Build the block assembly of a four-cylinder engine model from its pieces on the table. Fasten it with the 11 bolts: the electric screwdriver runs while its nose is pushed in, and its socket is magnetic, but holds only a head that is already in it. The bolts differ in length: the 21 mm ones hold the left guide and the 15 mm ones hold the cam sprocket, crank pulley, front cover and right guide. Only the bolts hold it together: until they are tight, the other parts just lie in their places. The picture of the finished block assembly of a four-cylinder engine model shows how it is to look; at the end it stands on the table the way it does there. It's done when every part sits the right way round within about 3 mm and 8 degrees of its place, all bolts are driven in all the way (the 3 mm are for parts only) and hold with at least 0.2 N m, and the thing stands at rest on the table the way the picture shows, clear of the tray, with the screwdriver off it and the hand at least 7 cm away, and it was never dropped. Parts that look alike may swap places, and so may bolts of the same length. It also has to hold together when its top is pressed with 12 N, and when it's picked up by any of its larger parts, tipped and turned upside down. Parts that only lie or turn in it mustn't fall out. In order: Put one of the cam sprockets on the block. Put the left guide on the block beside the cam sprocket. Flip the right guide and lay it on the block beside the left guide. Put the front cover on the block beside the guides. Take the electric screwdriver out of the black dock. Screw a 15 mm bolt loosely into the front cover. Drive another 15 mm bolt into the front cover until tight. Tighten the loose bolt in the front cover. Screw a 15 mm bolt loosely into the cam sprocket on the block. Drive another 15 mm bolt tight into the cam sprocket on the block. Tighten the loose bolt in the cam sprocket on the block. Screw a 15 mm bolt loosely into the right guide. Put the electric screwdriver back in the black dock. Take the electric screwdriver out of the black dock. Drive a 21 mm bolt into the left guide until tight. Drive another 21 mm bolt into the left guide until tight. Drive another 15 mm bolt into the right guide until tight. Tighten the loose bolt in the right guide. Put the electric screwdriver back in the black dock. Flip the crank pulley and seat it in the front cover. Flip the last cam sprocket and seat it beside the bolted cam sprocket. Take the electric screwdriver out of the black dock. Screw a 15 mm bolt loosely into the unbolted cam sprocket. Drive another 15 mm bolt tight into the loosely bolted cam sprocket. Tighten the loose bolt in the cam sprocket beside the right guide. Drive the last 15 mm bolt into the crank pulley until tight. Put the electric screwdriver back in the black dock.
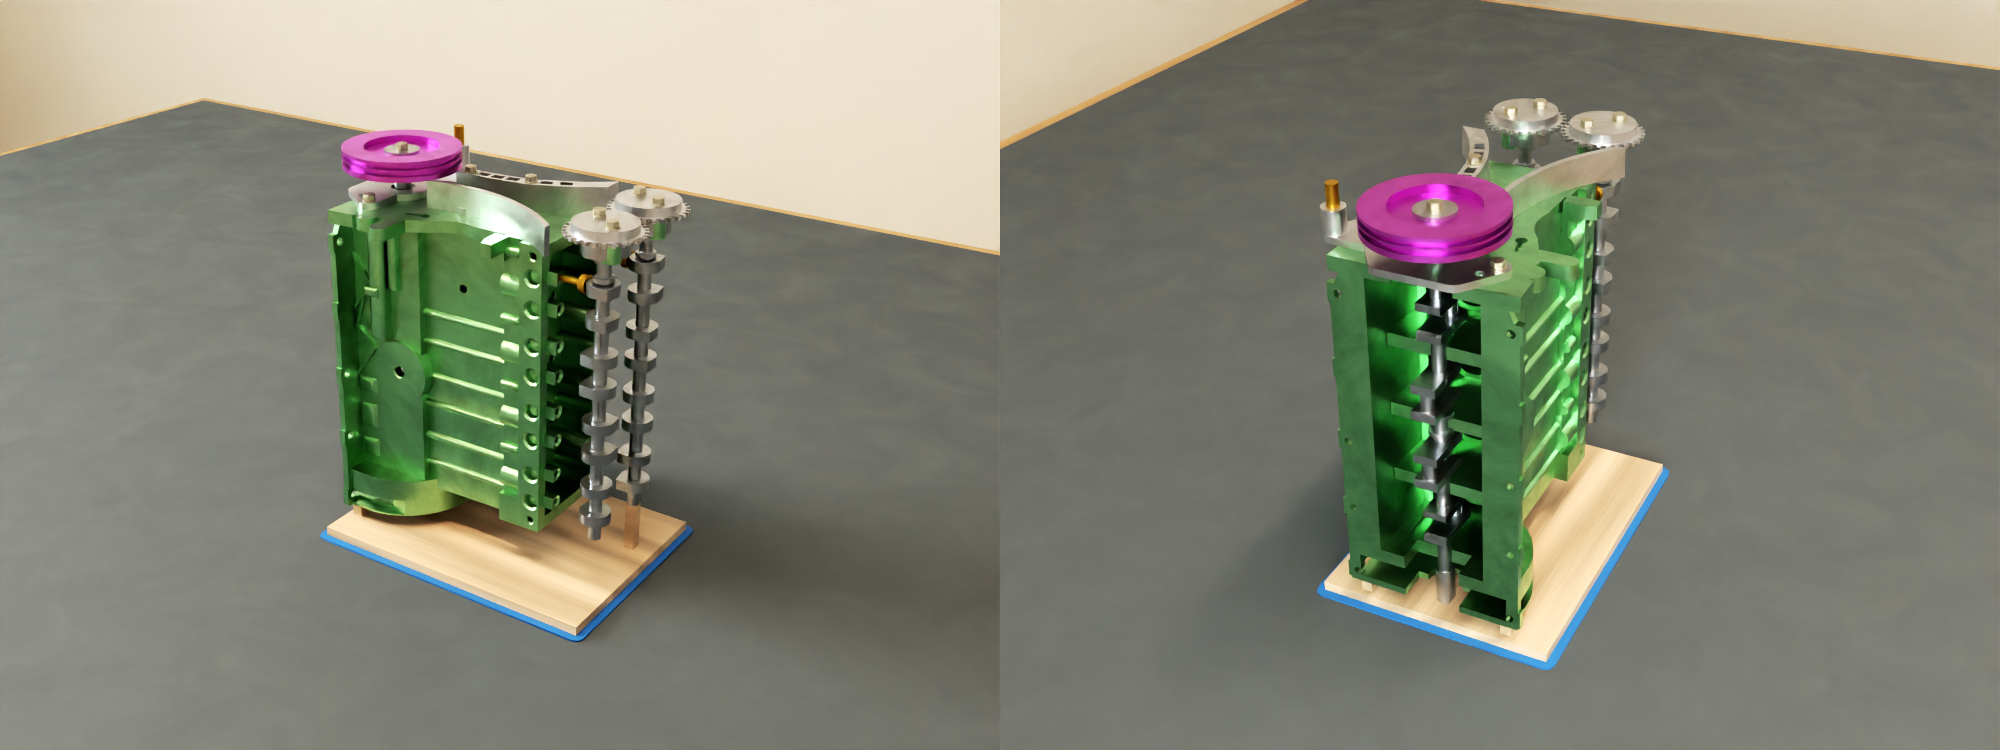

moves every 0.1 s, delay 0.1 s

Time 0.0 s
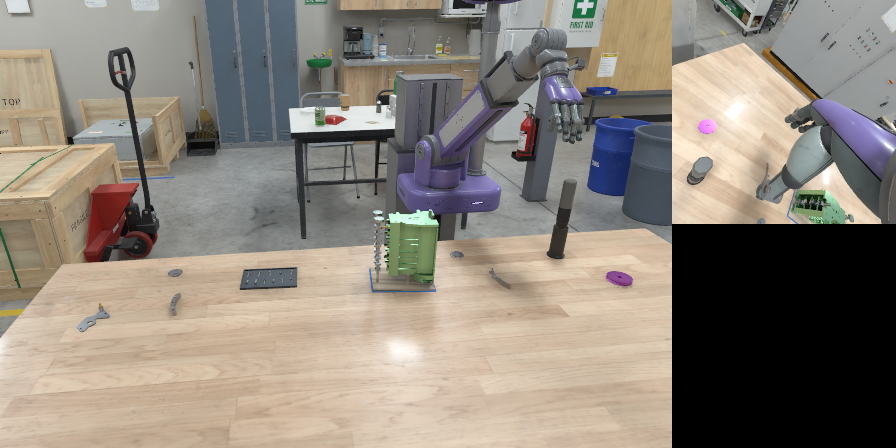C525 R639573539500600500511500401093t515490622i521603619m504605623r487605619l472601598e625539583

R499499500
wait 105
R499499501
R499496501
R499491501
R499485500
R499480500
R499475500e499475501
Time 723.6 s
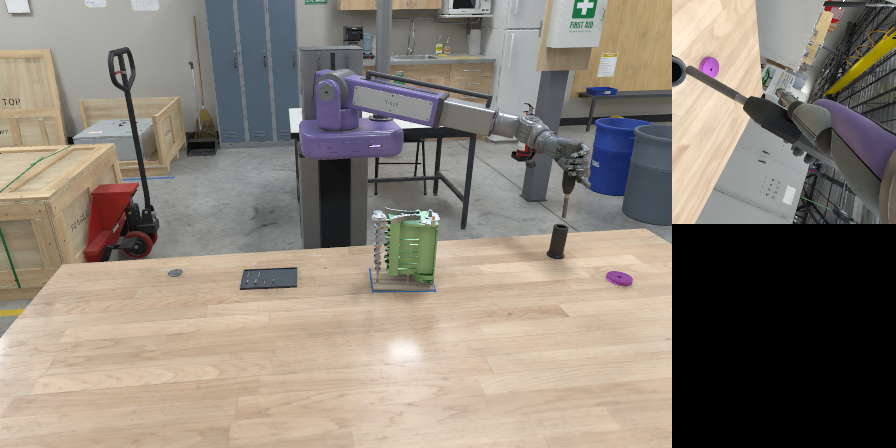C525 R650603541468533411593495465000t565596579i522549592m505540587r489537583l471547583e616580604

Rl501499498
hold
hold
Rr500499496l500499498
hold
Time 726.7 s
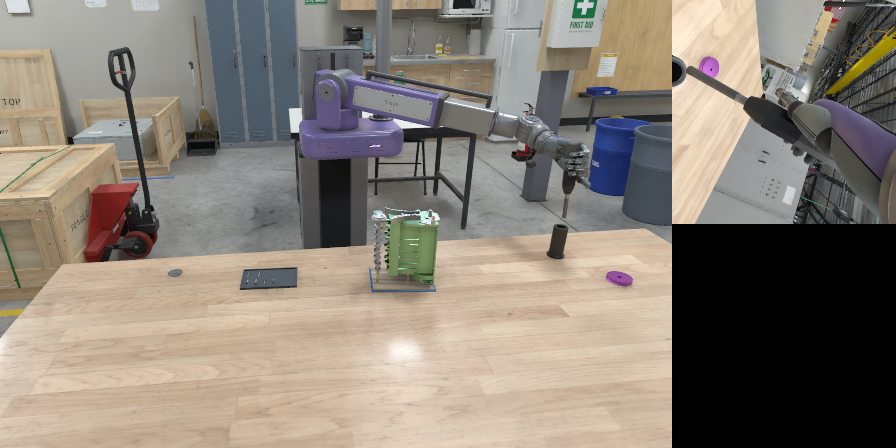C525 R650603541468533411593495465000t565596579i522549592m505539587r489536582l472545578e616580604

R498489500
R498484501
R499482501
R499487501
hold
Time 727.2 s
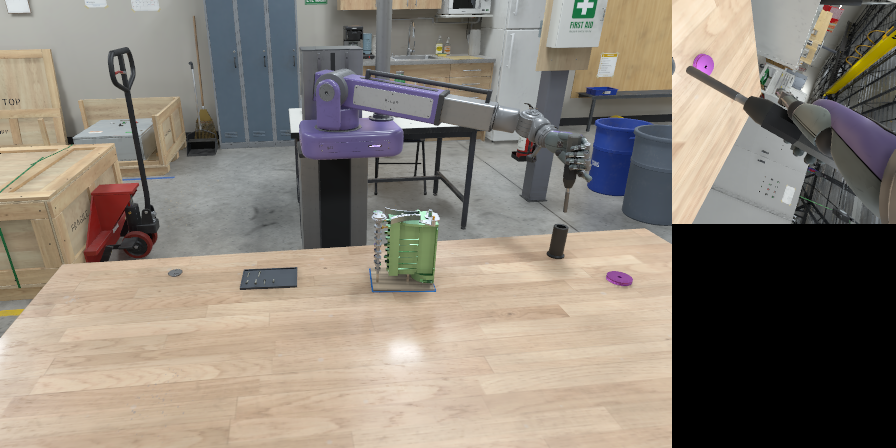C525 R650598541468533411593495465000t565596579i522549592m505539587r489536582l472545578e616576604

hold
hold
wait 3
B499499500
B496493500
B492485500
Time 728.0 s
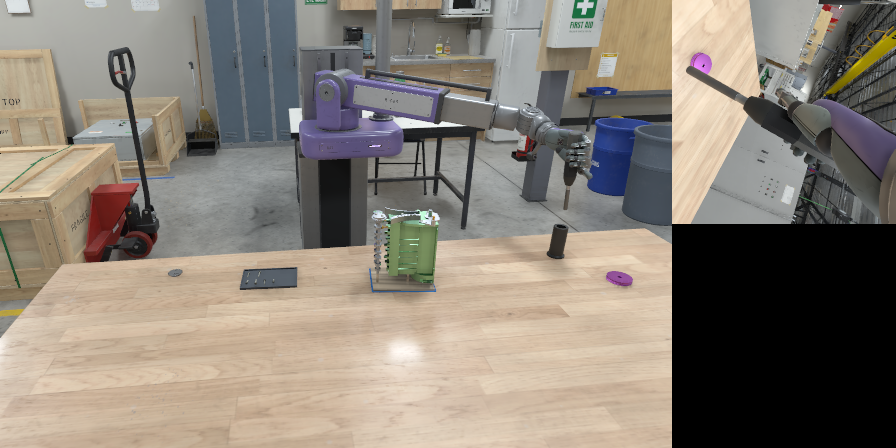C525 R650597541468533411593495465000t565596579i522549592m505539587r489536582l472545578e616575604

R497496501 B487476500
B482467499
B477460499
B474454499
B472449499
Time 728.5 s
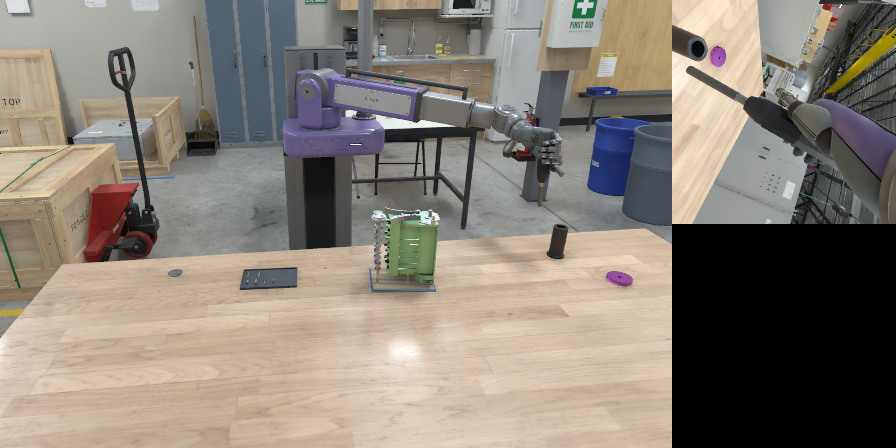C525 R631596548468533411593495464000t565596579i522549592m505539587r489536582l472545578e600575610

B469444500
B468443500
B468442499
B468442499
B469444499
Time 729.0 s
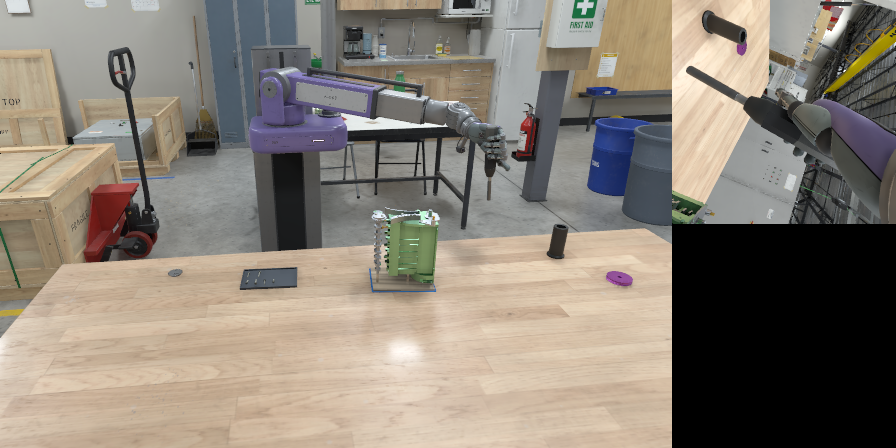C525 R595597562468533411593495464000t565596579i522549592m505539587r489536582l472545578e561575625

B470447499
B472451499
B476458500
B481465500
B485473500
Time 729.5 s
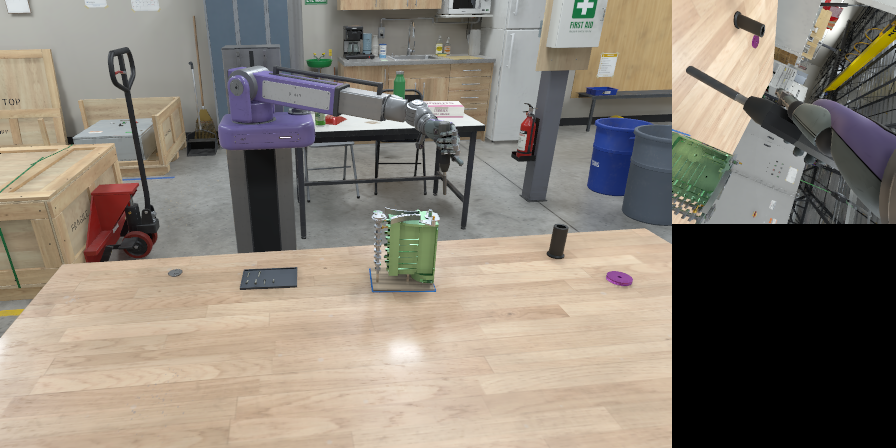C525 R568596573468533411593495464000t565596579i522549592m505539587r489536582l472545578e535575636

B490481500
B495490500
hold
hold
hold
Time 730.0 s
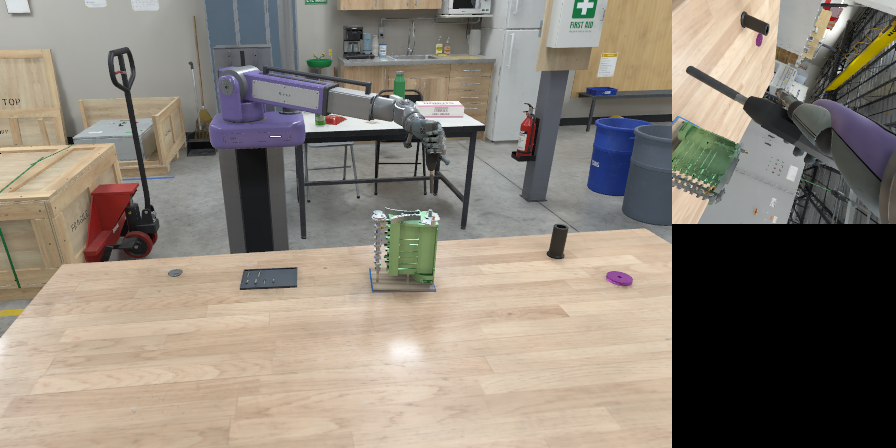C525 R563597575468533411593495464000t565596579i522549592m505539587r489536582l472545578e530575638

hold
hold
hold
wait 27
R498497500
R495493498501501500500
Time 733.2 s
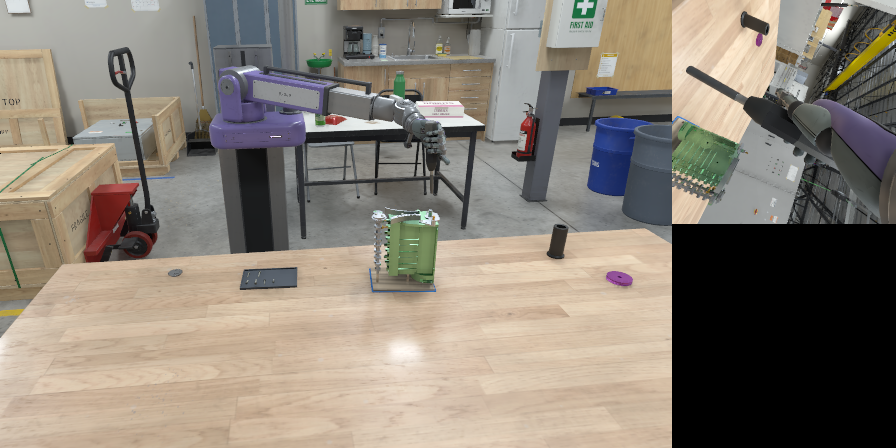C525 R563597575468533411593495464000t565596579i522549592m505539587r489536582l472545578e529575638

R488492495501503500500
R477497491501505500500
R467503487501507500500
R458507481501509501500
R453508477501511501500
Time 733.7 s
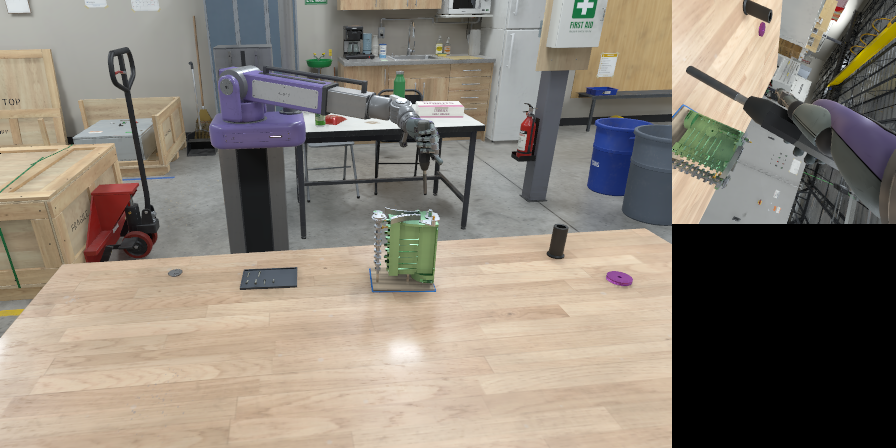C525 R553596571461534414590496457000t565596579i522549592m505539587r489536582l472545578e523574635

R451509476501512501500
R451510476501512501500
R451510477501512501500
R449510477501512501500
R449509477501512501500
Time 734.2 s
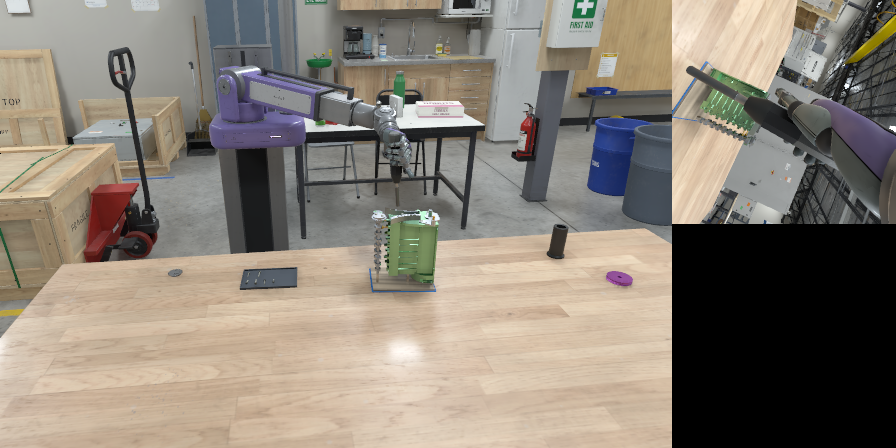C525 R531601560446533423581498442000t565596579i522549592m505539587r489536582l472545578e513578627

R450510477501512501500
R451511478501512501500
R451512478502512501500
R451510478502511501500
R450510477501511501500
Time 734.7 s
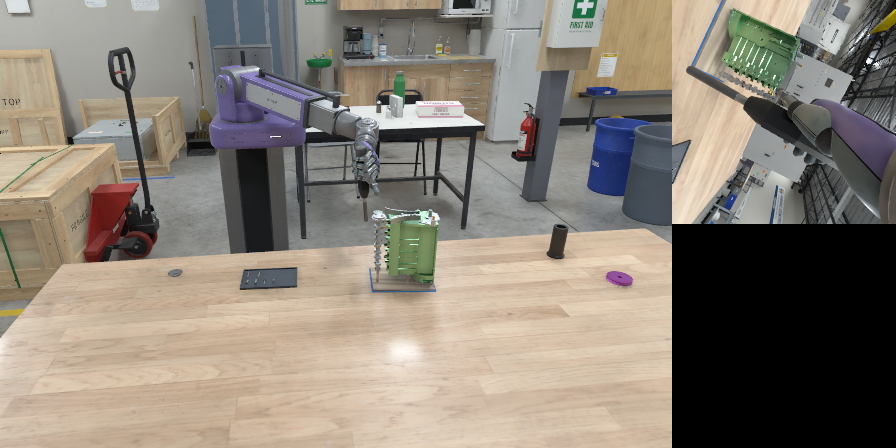C525 R503608548429533437567501425000t565596579i522549592m505539587r489536582l472545578e498583614

R449510476501512501500
R450510477501512501500
R451509477501512501500
R451509478501511501500
R451509478501511501500
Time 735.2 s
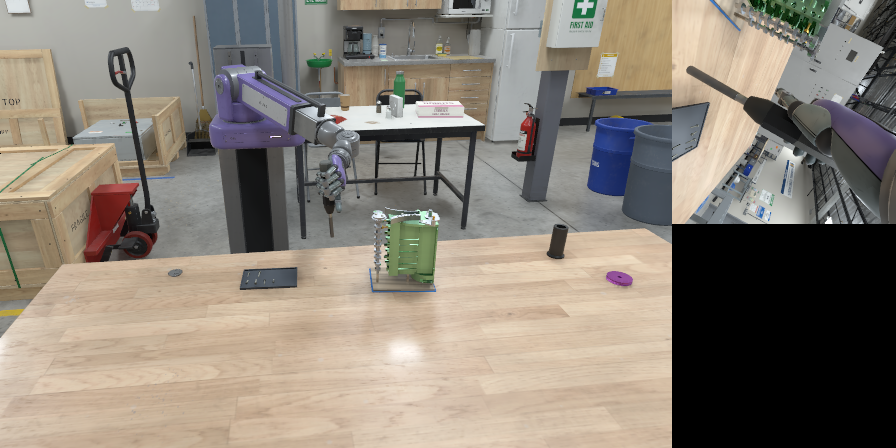C525 R477614537418532453550504414000t565596579i522549591m505539587r489536582l472545578e486588601

R453510479501511501500
R456509479501510500500
R461508481500509500500
R466506483500508500500
R475505487501506500500i500497496r500499496l500499498
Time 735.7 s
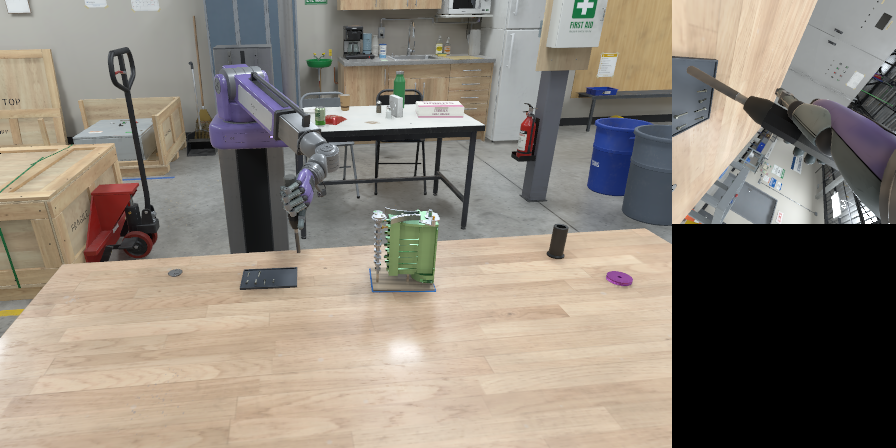C525 R457618528411531467536506407000t565596579i522549591m505539587r489536582l472544578e477591590

R486502493501503500500m500498495
Rr500499496l500499498
hold
Ri500497496m500498495r500499496
Rl500499498
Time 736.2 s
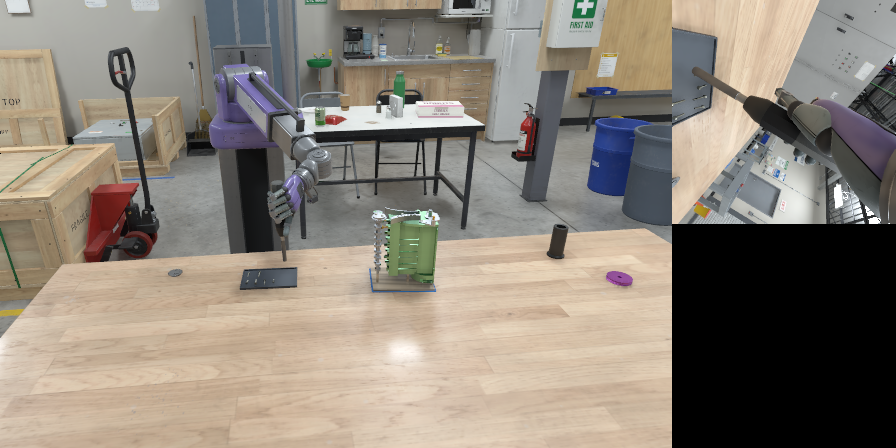C525 R450620524409530473531507405000t566596579i522548591m505538586r489536581l472543576e474593585

Rr500499496
hold
Rm500498495r500499496
hold
hold
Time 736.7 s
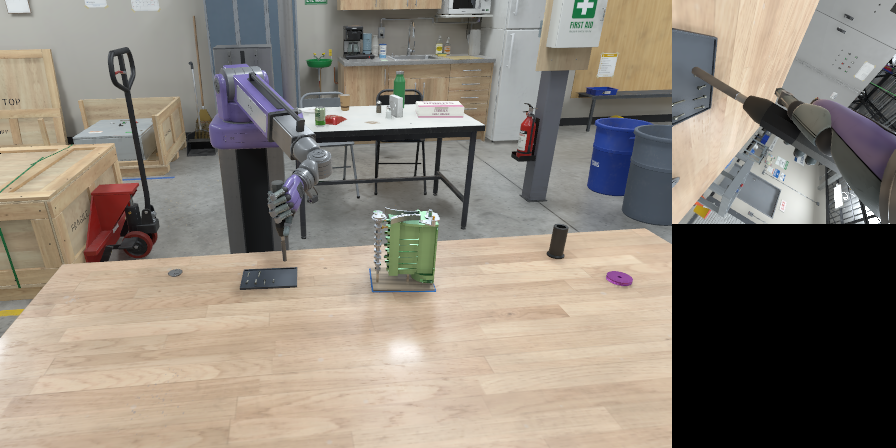C525 R450620524409530472531507405000t566596579i521547591m505538585r489535580l472543575e474593585

Rm500499494r500499496
hold
Ri500497496
hold
hold
Ri500497495
